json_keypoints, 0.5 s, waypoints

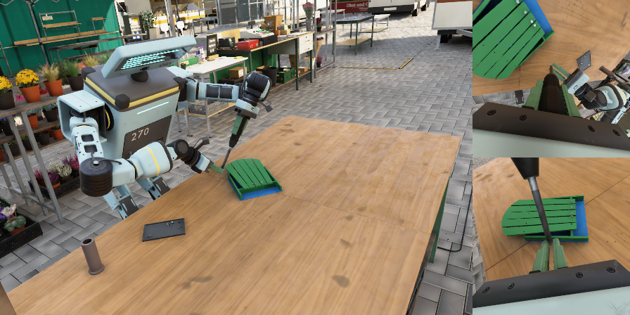R 455 36 868, 32 69 -65, 91 -42 0, 9. L 497 126 1007, -22 -47 -85, 5 -88 47, 33. Base. Camera 1285 -902 1484, -56 72 -41, 81 58 -9
{"right": {"points": [416.8, -46.6, 945.6, 441.5, 42.6, 867.9, 468.1, 30.4, 867.8]}, "left": {"points": [523.5, 182.5, 1109.0, 498.1, 102.8, 1019.1, 495.2, 149.0, 994.3]}, "base": [0.0, 0.0, 0.000]}

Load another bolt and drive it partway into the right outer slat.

{"right": {"points": [415.2, -48.9, 948.2, 434.4, 43.5, 871.1, 472.5, 26.0, 871.0]}, "left": {"points": [524.6, 182.7, 1111.1, 498.1, 117.1, 1013.7, 497.0, 134.7, 1004.2]}, "base": [-0.1, -0.2, 0.000]}
